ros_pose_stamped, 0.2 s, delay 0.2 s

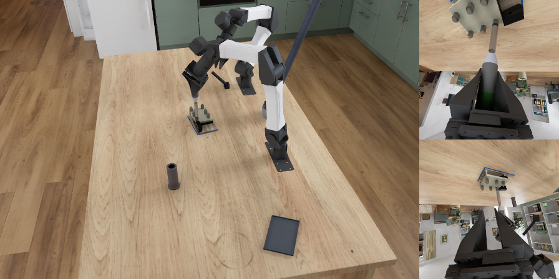R 226 -164 199, 52 52 -68, -71 71 -1, 22. L 361 23 184, 54 -27 -80, 45 89 0, 32. Camera 510 1535 1064, -11 -79 -60, -99 16 -4
right_pose: {position: {x: 0.2259, y: -0.1636, z: 0.1990}, orientation: {x: -0.352, y: 0.845, z: 0.152, w: 0.373}}
right_gripper: {position: 0.0224}
left_pose: {position: {x: 0.3610, y: 0.0226, z: 0.1840}, orientation: {x: 0.219, y: 0.923, z: -0.072, w: 0.309}}
left_gripper: {position: 0.0316}

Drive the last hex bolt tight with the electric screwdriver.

right_pose: {position: {x: 0.2260, y: -0.1635, z: 0.1992}, orientation: {x: -0.352, y: 0.845, z: 0.152, w: 0.373}}
left_pose: {position: {x: 0.3626, y: 0.0224, z: 0.1813}, orientation: {x: 0.217, y: 0.922, z: -0.074, w: 0.311}}
left_gripper: {position: 0.0267}
